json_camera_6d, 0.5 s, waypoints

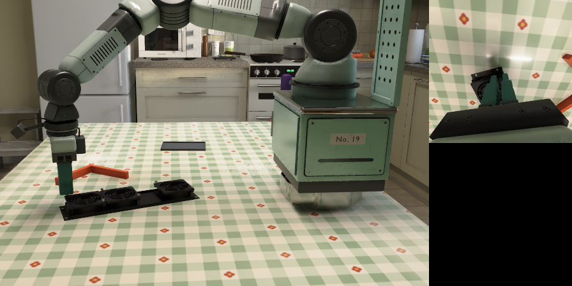R -330 99 1000, -2 97 25, -35 -24 90, 12. Camera 400, 1 -97 -25
{"arm": {"position": [-0.330, 0.099, 1.000], "rotation": [-0.936, 0.076, -0.345, -0.353, -0.243, 0.903], "gripper": 0.012}}

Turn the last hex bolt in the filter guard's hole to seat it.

{"arm": {"position": [-0.330, 0.102, 1.001], "rotation": [-0.936, 0.075, -0.345, -0.353, -0.244, 0.903], "gripper": 0.003}}
